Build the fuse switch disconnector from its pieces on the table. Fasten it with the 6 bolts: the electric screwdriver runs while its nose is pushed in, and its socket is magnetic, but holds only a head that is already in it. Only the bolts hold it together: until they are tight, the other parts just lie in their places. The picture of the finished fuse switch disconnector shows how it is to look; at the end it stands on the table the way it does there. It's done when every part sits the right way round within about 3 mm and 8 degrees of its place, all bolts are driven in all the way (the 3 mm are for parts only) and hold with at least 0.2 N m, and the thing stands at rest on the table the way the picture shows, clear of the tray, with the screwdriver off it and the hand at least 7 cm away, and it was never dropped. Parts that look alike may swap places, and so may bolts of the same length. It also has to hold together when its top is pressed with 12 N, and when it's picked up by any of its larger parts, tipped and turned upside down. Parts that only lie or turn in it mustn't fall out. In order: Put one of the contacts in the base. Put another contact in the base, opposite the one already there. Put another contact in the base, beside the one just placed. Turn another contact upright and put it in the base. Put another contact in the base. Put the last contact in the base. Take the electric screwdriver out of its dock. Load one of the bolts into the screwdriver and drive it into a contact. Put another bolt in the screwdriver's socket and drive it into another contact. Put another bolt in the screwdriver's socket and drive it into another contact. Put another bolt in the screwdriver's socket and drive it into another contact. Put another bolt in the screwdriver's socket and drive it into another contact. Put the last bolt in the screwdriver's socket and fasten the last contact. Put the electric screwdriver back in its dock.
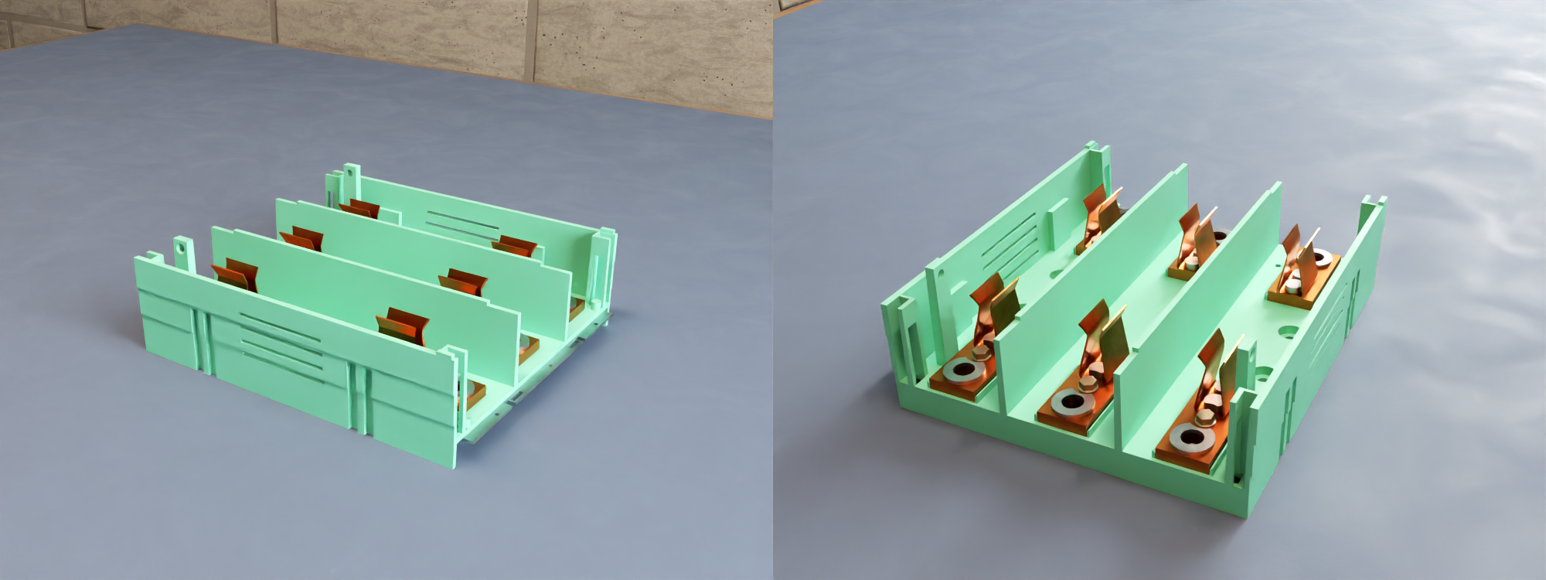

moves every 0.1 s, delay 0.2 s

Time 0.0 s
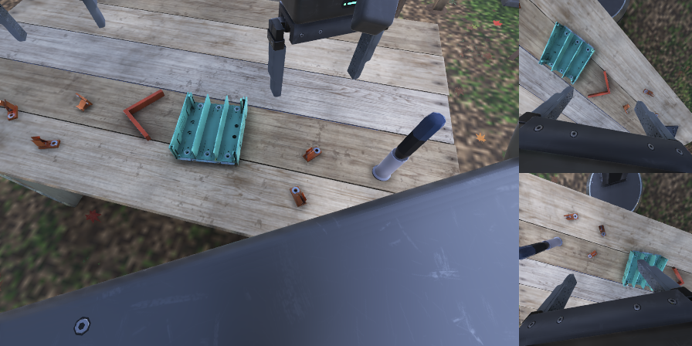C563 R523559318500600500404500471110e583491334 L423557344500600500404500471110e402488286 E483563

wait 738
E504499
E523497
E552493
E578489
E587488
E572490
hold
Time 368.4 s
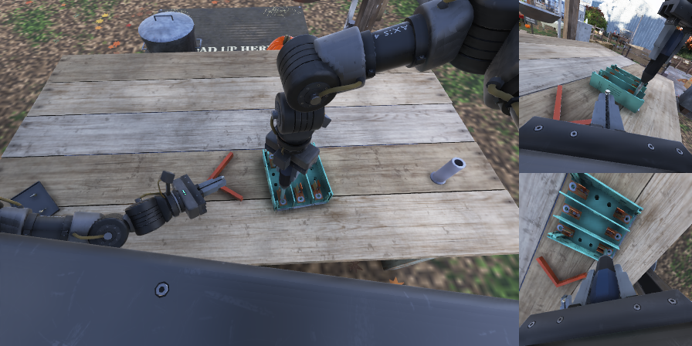C560 R520629325501600500577499436033e575534325 L477647330580521557559490420003e371602282 E507560

L521502513
L512501508
hold
L501500501
hold
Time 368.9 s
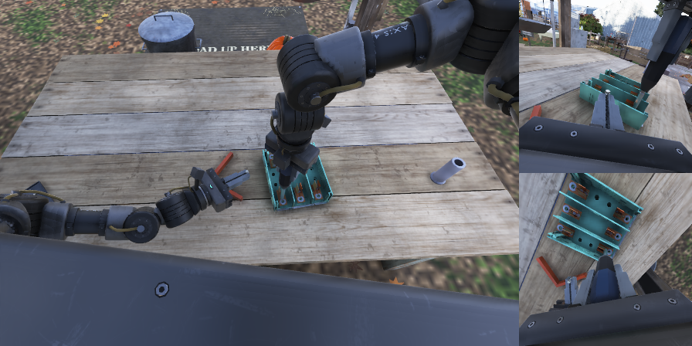C560 R520629325501600500577499436033e575534325 L494647335581517557557500418003e382609288 E507560

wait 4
R500503500
R500498500
R500489500
R501475499
R501463499e504464493
R498457500e499454490
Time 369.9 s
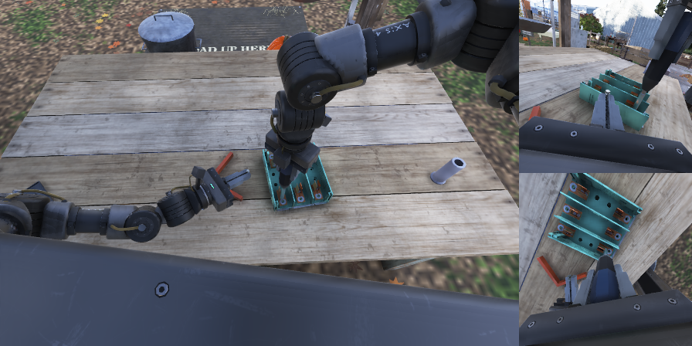C560 R520627325501600500577499436033e575533325 L495647335581518557557500418003e382609288 E507560

R493462502
R480465507
R468469513e472478494
R458473517
R455477516
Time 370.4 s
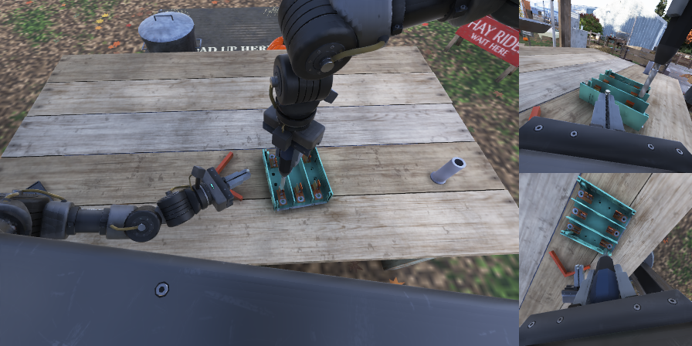C560 R519611326500600500577499436033e573517322 L495646336581518557557500418003e382609288 E507560

R458482514
R466486513
R478490510
R487493507
R495496503
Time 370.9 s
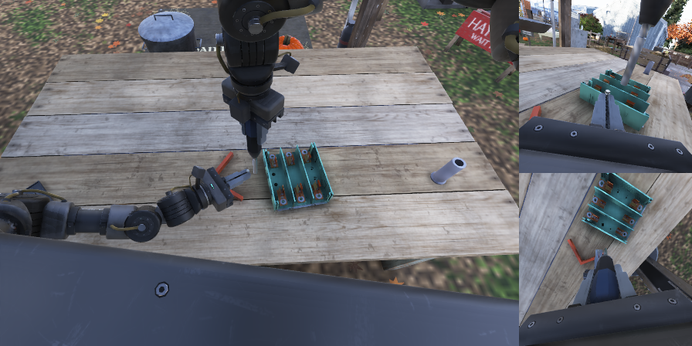C560 R500600333501600499577499436033e555512318 L495646335581518557558500418003e382609288 E507560

hold
hold
R500499500
hold
hold
hold
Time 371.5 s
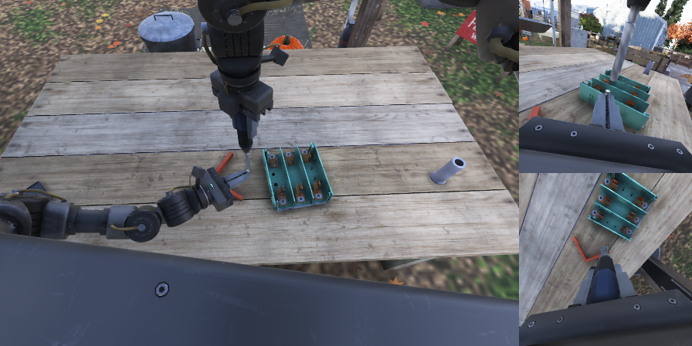C560 R495598335500600500577500436033e551511318 L495646335581518557557500418003e382609288 E507560

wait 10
R500502500
R500506501
R500509501
R500510501
R499508500
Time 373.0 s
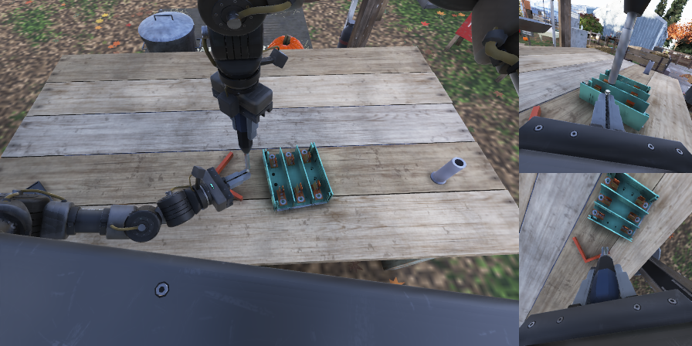C560 R494600335500600500577499436033e551512318 L495646335581518557557500418003e382609288 E507560

R499506499500501501500 L500499500
R500503499500515501500
R501501499500536500500
R501500500500550500500
R500500500500551500500
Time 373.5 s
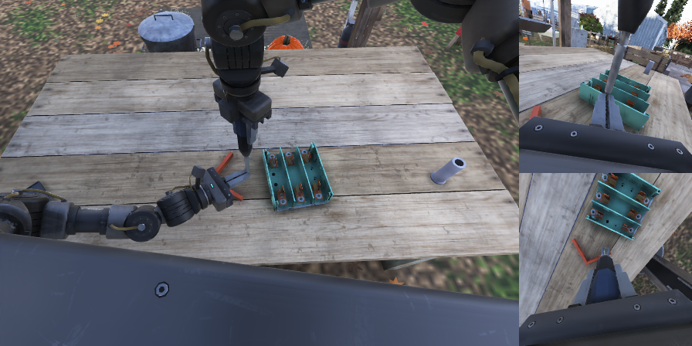C560 R494604336500600500573500432033e551516319 L495646335581518557557500418003e382609288 E507560

R500500500499522500500
R500500500499484500500
R500499499500454500500
R500499498500444500500
R500500498500442500500
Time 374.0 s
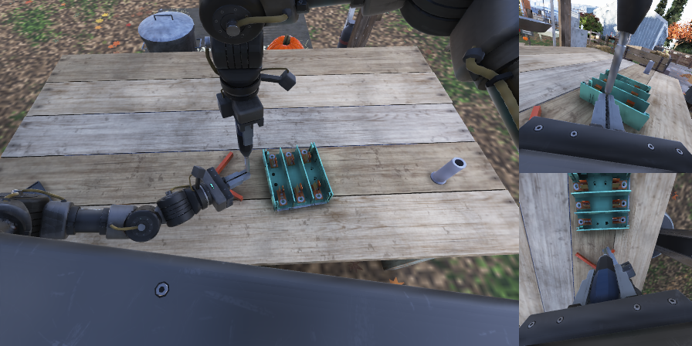C560 R494604336500600499535499406033e551519320 L495646335580518557557500418003e382609288 E507560

R500499499500442500500
R500499500500445500500
R500499500500451500500
L500500499
R501500499500508500500
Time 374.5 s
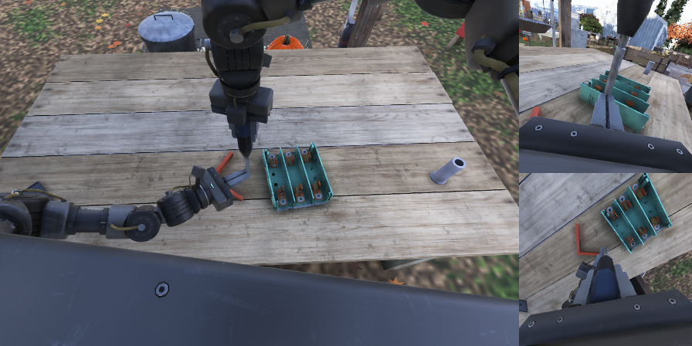C560 R494604336500600500598500481033e550514318 L495646336581518557557500418002e382609288 E507560

R501500499500532500500
R501500500500528500500
hold
R500500500
hold
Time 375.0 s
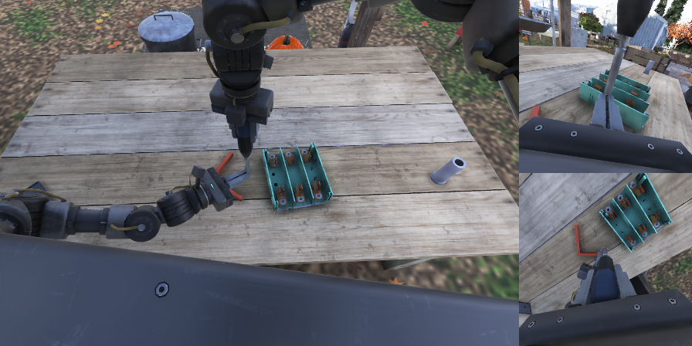C560 R494605335500600500595500468033e551515319 L495646335581518556557500418002e382609288 E507560

Re503519507
hold
hold
hold
hold
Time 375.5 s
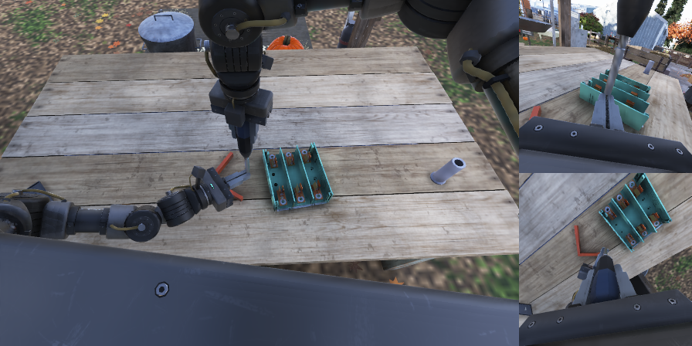C560 R494605335500600500595500468033e551520321 L495647335581518557557500418002e382609288 E507560

hold
hold
hold
hold
hold
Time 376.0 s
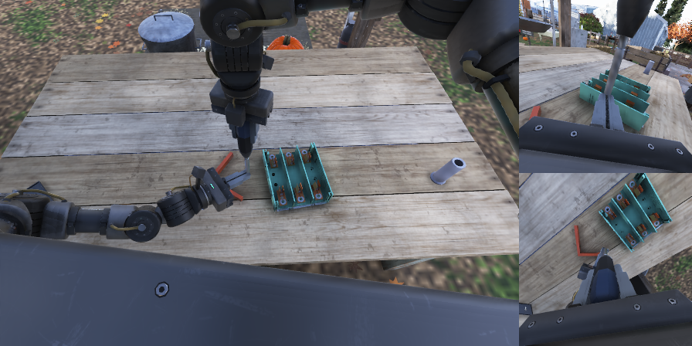C560 R494605336500600500595500468033e552521321 L495647335581518557557500418002e382609288 E507560

hold
hold
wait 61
L500500500500500500514
L500500500500500500512
hold
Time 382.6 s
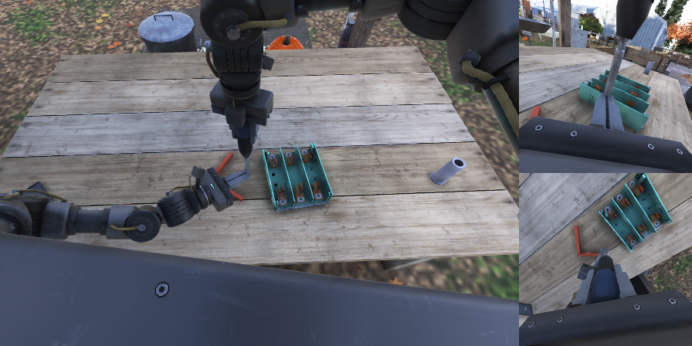C560 R494605336500600500595500468033e552521321 L495646335581518557557500418002e382609288 E507560

hold
L498499498
L494498494
R502499501 L485497490499500500500
R507499505e504492498 L472497486497499500500e477485490
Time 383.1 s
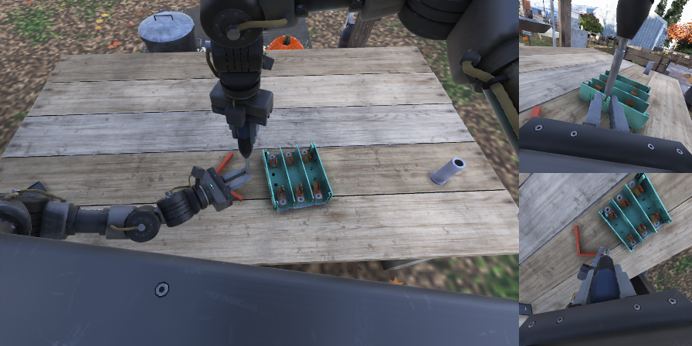C560 R494605336500600500595500468033e551521321 L494646335581518557557500418014e382609287 E507560

R516499513e509484496 L460498485492498498500
R528498522e516481496 L451500486484497497503
R538499530 L447502490476494495500
R546500536 L448504493469491493500
R550501539 L449505495465489492496
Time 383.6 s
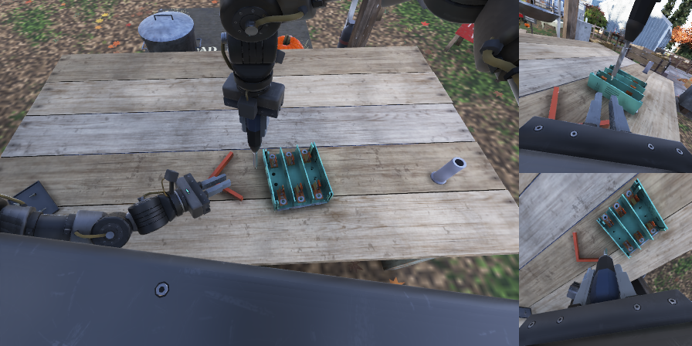C560 R502605342500600500595500468033e555516320 L478645329579524556560487421016e370600282 E507560

R550502537 L451506497463487492500
R544505533 L449506498462484492500
R535510526 L447506497462482493500
R523517518 L446505496463481493500
R511523508 L446505496464479494500
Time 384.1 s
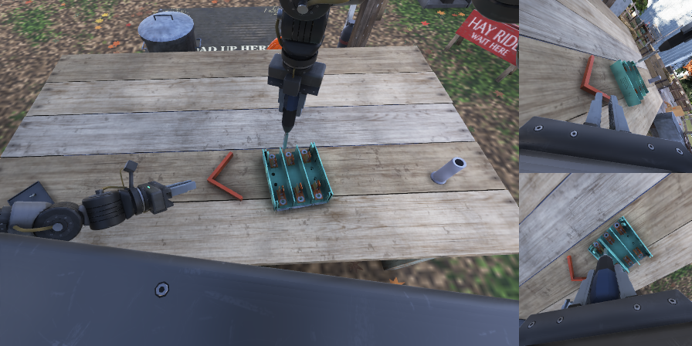C560 R523607359500600500595500468033e568517321 L453648327572546552568440458013e356581275 E507560

R504524503 L447506495465477495500
R500518500 L447506496466475496500
R500510500 L448506495467474496500
L447505496468472497500
L447505495469471498500
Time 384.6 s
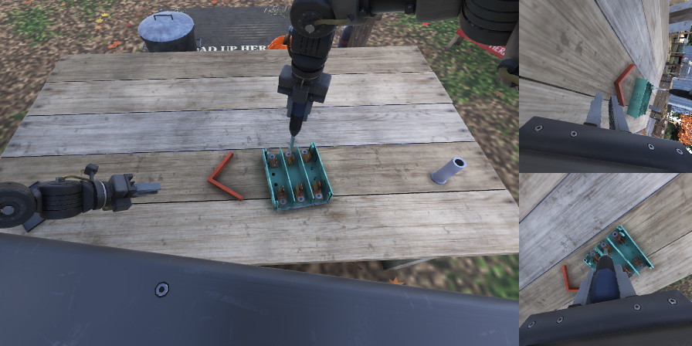C560 R528616362500600500595500468033e570524323 L430650325561565544566427517013e348562268 E507560

L448505496471469499500
L448506494472468500500
L449506494474467501500
L449505494475467502500
L449506496476465503500
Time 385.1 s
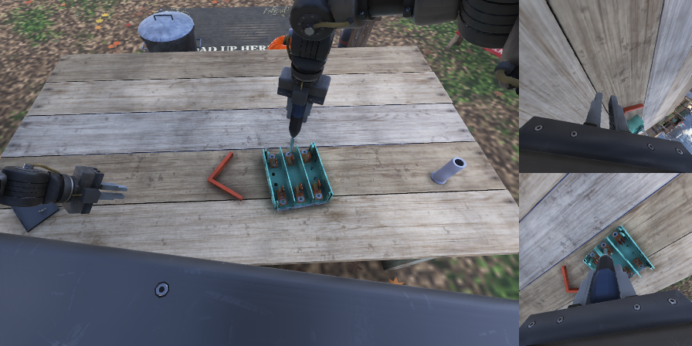C560 R528618363500600500595500468033e570525323 L402653323543584532535452580013e346552263 E507560

L448505497478464504500
L448504494479463505500
L449503493481463506500
L448505493483462508500
L447507495485462509500
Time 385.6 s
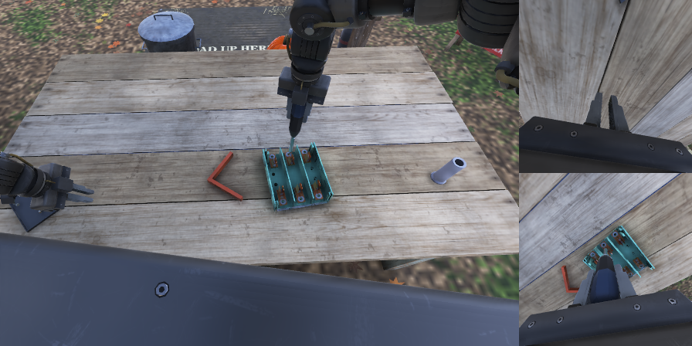C560 R528618363500600500595500468033e570525323 L379656321526595519487484598013e346550262 E507560

L448508495487464509500
L448508496489469509500
L449509495492475508500
L453512495495482506500
L463516496497489504500
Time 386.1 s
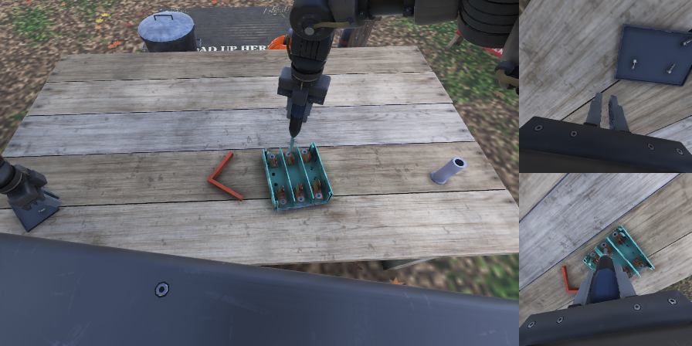C560 R528618363500600500595500468033e570525323 L351659317504600504431500572013e346552265 E507560

L475517498
L488515500e503507509
R500499500 L495510500500500501500
hold
hold
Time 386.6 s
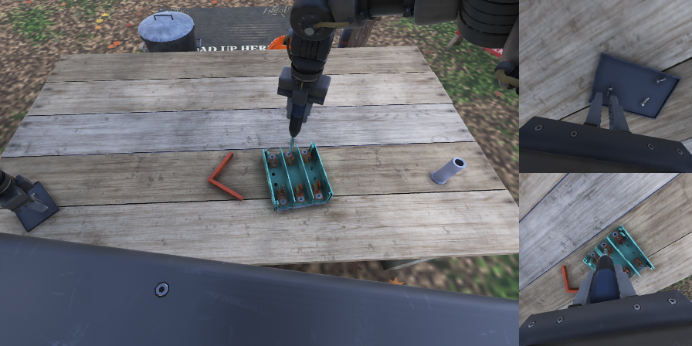C560 R528618363500600500595500468033e570525323 L338666316500600500422500562013e348557269 E507560

hold
hold
L500500500
hold
hold
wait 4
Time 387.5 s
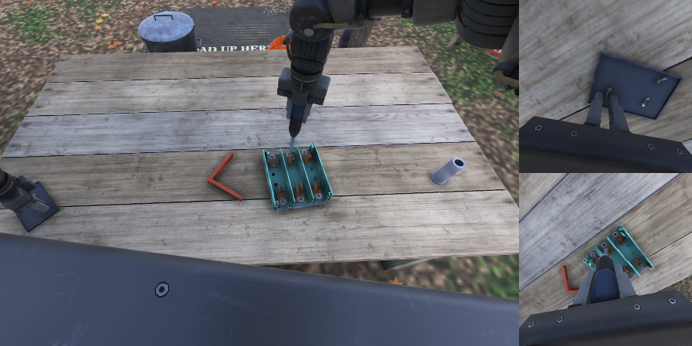C560 R528618363500600500595500468033e570525323 L338667316500600500422500562013e348558270 E507560

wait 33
R500499499
R501503498 L498503500
R501507497 L497507500
R501510498 L497509499
R500510499 L499508500
R500508499
R500505499 L501502500
R501502499
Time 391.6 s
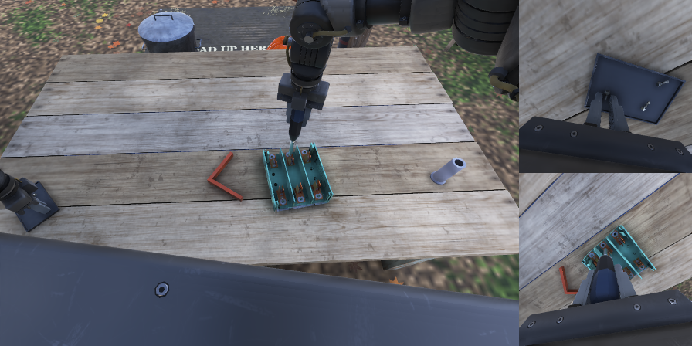C560 R528621362500600500595500468033e570527324 L337669316500600500422500562013e349560271 E507560

R502500500
R500500499 L500500500
R498500499 L500500500500500500487
R499500498
R502499499
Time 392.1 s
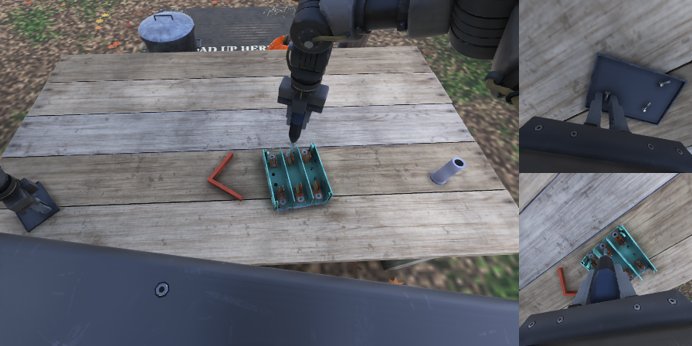C560 R528624362500600500595500468033e571529324 L337670316499600500422500562013e349560271 E507560

R502499500
R500500501
hold
hold
hold
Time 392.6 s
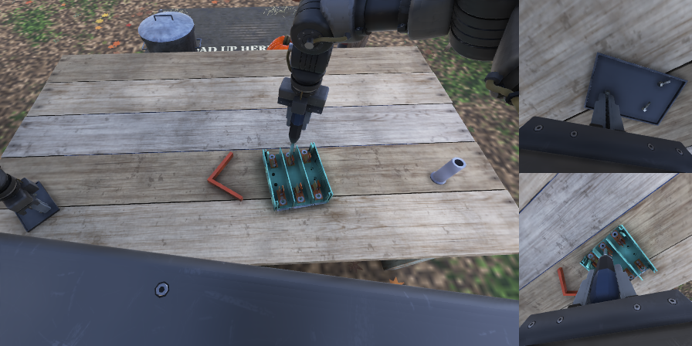C560 R528624362500600500595500468033e571529324 L337670316500600500422500562003e349560271 E507560

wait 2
R500499500
R500502500
R500504500
R500504500
hold
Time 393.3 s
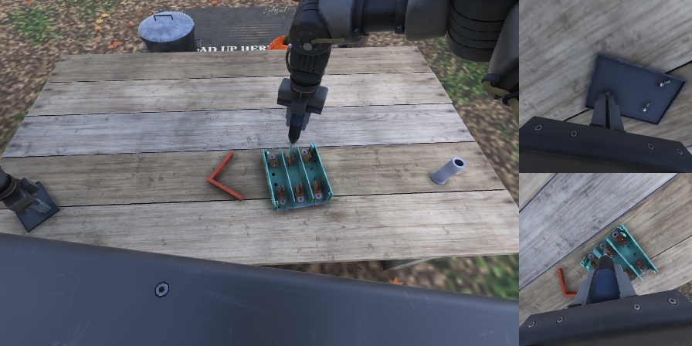C560 R528625362500600500595500468033e570530324 L337670316500600500422500562003e349560271 E507560

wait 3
R500501499
R500502499
R500503499
R500503500
R500504500 L500494499
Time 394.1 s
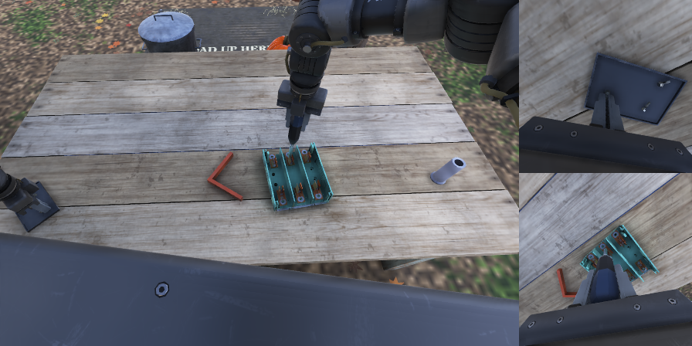C560 R528626362500600500595500468033e570531325 L337670316500600500422500562003e349560272 E507560

L500488499
L507481500501502500500
R500503500 L517479500501504499500
R500504500 L533480500502509497500
L547485501504516494500
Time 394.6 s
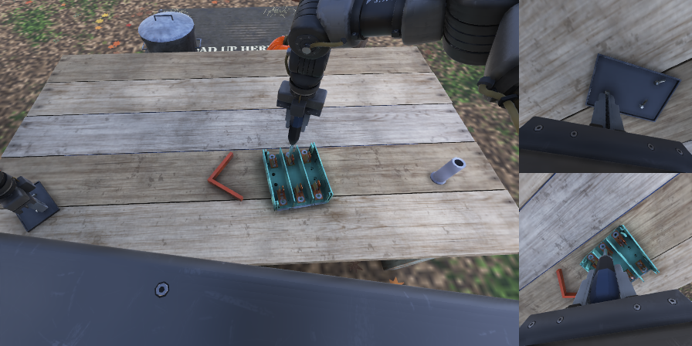C560 R528627362500600500595500468033e570531325 L338667316499600500422499563003e348558270 E507560

R501504500 L556490504507525492500
R501504500 L557493506510532491500
L555494507513537490500
R500504500 L553493506515539491500
R500505500 L553492505517539492500
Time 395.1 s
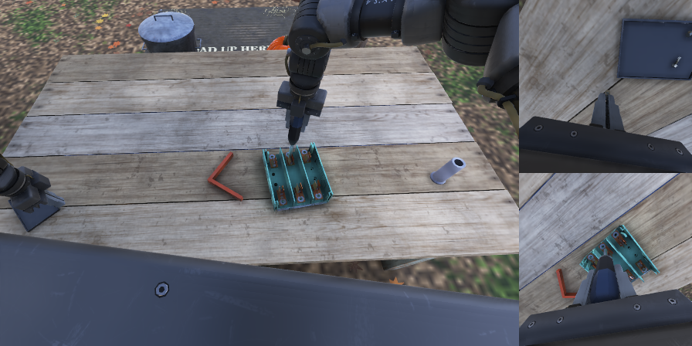C560 R528627362500600500595500468033e570531325 L358660318509599508445498583003e346552265 E507560

L556493504519539493500
L556493505521538494500
L555494505523537495500
L553494506524536497500
R500505500 L553495506526535498500
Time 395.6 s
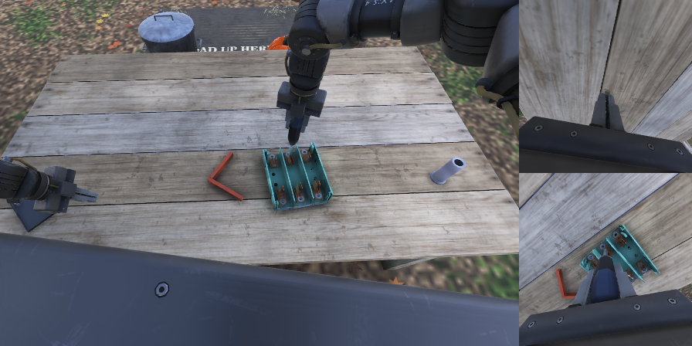C560 R528627362500600500595500468033e570532325 L385656320531592523504475597003e346550262 E507560

L552494506528534499500
L553494506529532499500
L553494505530531501500
L555495505531530502500
L555495506533528503500
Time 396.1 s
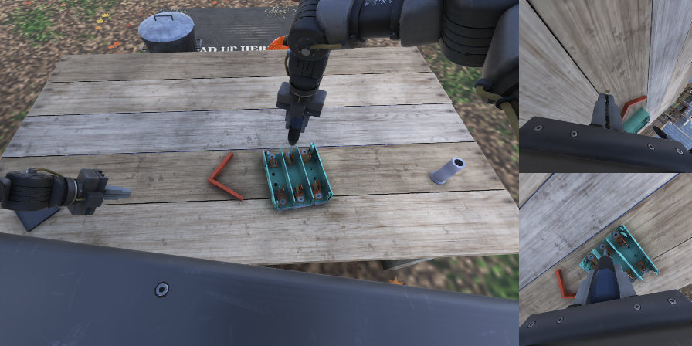C560 R528628362500600500595500468033e570532325 L410653323550579536551439561003e346554264 E507560

R500505500 L556496507534527504500e510531517
L554495507535525505500
L553493507536523505500
L554493505537521506500
L555492505539520507500
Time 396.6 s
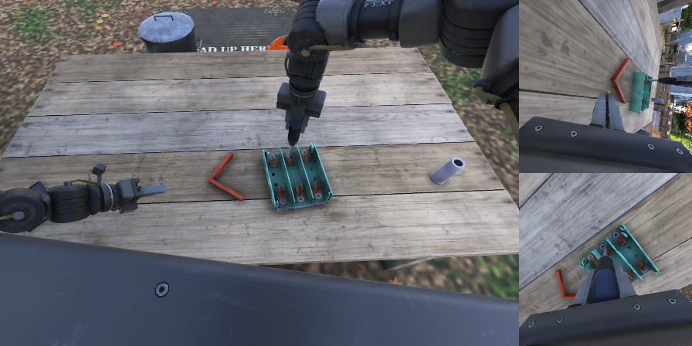C560 R528628362500600500595500468033e570532325 L434651326564561546569427501003e350567271 E507560

R501505499 L554493505539517507500e523543516
L554495506539515508500
L555496505538513508500
L555496504536511508500
R500504500 L555496505530508506500
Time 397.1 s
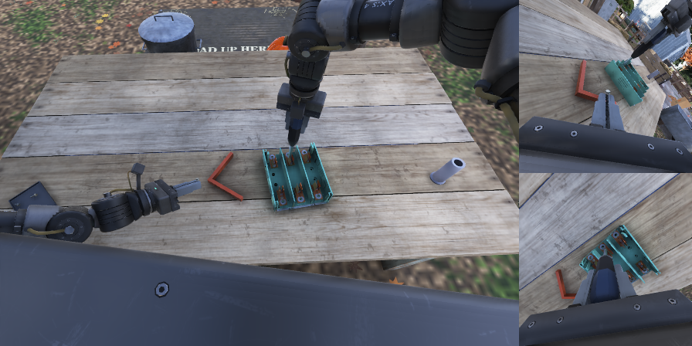C560 R528628362500600500595500468033e570532325 L462648328576535554565460435003e360587278 E507560

L554496508522505505500
R500505500 L547498511512502503500
L538501513506501502500e529520517
L526503511
L516502509
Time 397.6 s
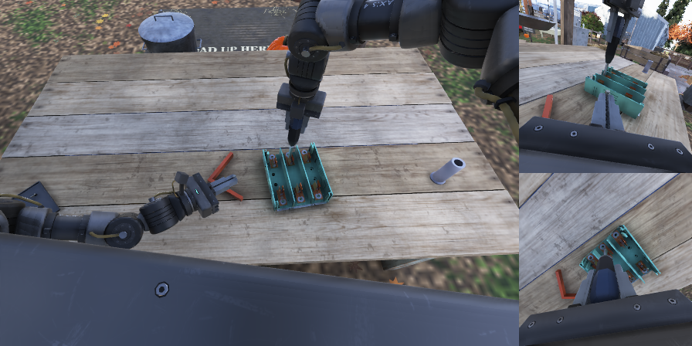C560 R528628362500600500595500468033e570532325 L487646332580518557558499419003e376606284 E507560

L507501505
L503500502
hold
R500505500
hold
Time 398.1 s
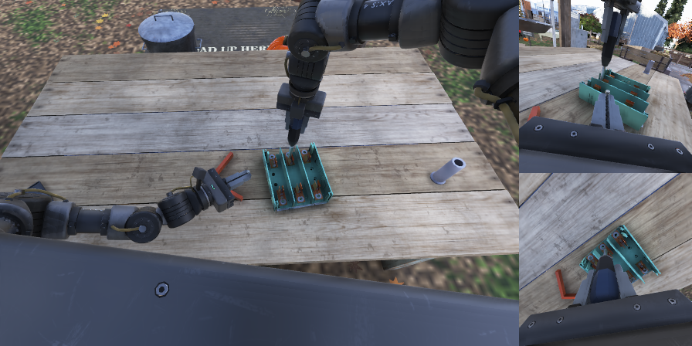C560 R528628362500600500595500468033e570532325 L495647335580518557558501418003e382610288 E507560

hold
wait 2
R500501500
R500494500
R501481499
R501467498
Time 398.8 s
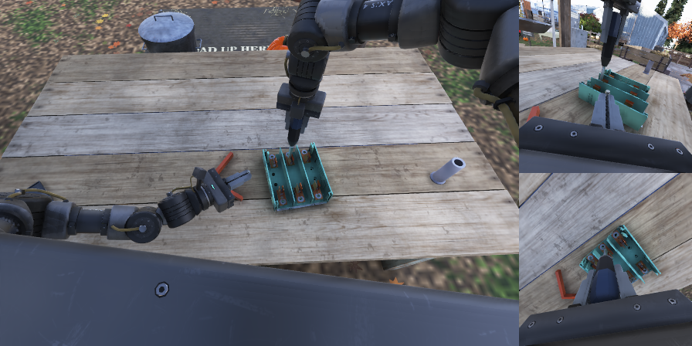C560 R528628362500600500595500468033e570532325 L495647335580518557558501418003e382610288 E507560

R499456497
R497459494
R486466489
R473471481
R460475473
